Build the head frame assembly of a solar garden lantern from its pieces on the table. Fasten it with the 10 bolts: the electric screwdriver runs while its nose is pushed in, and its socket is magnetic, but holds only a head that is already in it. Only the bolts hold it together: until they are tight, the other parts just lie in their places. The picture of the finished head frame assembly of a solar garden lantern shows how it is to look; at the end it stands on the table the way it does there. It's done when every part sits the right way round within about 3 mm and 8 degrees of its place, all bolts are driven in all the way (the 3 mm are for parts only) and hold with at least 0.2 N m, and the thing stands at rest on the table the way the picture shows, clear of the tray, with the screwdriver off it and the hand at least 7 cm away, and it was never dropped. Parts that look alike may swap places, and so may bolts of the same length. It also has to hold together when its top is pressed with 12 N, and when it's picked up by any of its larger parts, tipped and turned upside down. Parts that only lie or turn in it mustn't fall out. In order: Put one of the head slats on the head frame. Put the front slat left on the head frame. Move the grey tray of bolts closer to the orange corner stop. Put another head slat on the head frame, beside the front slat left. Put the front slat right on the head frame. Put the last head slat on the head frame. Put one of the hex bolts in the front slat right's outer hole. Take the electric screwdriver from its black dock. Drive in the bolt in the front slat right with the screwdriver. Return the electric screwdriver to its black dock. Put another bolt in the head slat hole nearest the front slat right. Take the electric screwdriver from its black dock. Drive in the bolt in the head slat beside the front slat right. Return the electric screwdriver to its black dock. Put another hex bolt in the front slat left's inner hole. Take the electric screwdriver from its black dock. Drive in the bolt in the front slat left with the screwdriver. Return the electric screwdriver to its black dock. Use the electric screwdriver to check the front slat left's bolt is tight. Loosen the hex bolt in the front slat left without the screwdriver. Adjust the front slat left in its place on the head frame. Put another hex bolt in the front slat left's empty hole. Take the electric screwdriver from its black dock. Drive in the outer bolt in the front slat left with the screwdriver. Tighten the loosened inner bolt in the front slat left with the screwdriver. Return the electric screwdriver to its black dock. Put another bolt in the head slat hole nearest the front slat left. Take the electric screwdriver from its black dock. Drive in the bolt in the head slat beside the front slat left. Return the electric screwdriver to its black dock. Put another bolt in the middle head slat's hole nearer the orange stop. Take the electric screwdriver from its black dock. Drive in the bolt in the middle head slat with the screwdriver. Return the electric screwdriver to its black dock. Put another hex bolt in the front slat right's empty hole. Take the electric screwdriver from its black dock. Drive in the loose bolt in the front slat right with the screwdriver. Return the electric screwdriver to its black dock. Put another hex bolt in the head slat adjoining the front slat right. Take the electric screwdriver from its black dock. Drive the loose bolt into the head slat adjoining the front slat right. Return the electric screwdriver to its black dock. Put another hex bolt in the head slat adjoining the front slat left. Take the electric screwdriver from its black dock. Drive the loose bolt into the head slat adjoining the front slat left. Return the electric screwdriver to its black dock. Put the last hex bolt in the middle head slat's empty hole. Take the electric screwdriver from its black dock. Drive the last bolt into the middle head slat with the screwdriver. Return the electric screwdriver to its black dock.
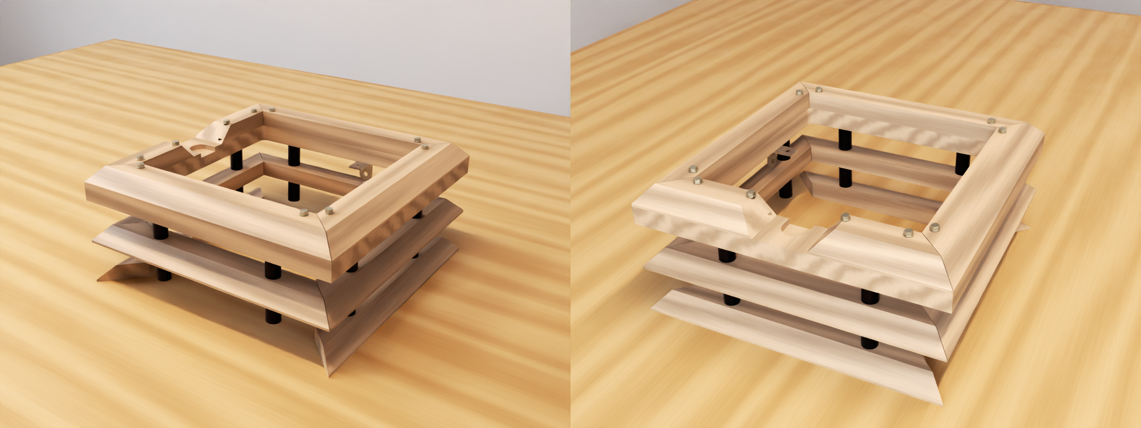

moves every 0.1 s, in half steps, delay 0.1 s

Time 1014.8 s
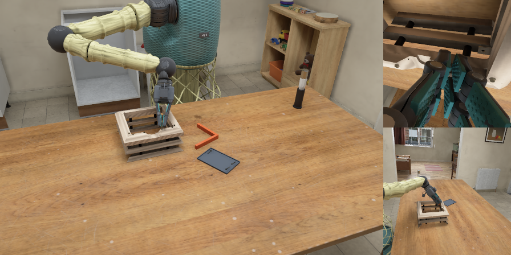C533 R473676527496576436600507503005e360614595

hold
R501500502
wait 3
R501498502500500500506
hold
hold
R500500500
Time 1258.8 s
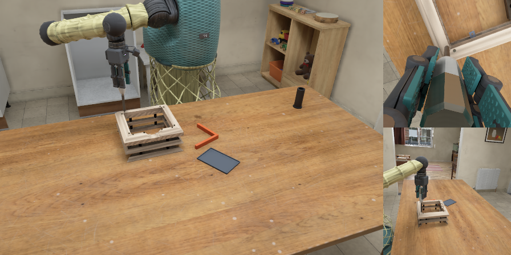C533 R430644554501600500471501404031e338616626

hold
hold
hold
R502506499
R502506499
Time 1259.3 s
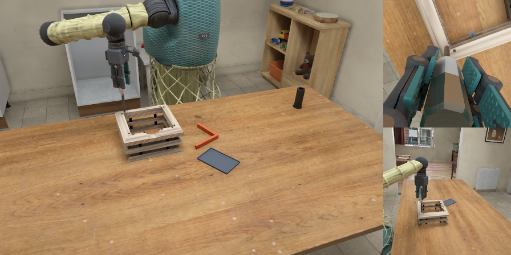C533 R430644554501600500471501404031e338617626

hold
R500508500
hold
hold
hold
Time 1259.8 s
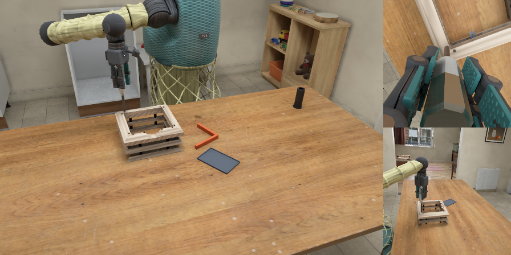C533 R430644554501600501471501404031e338617626

hold
R503508500
hold
hold
hold
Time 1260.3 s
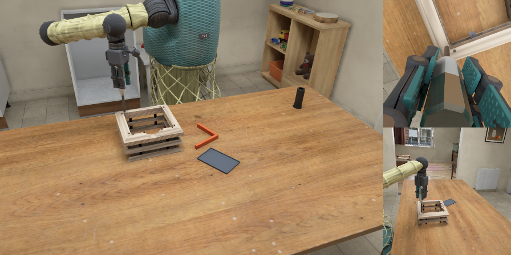C533 R430644554501600500471501404031e338616626

hold
hold
hold
R500508500
hold
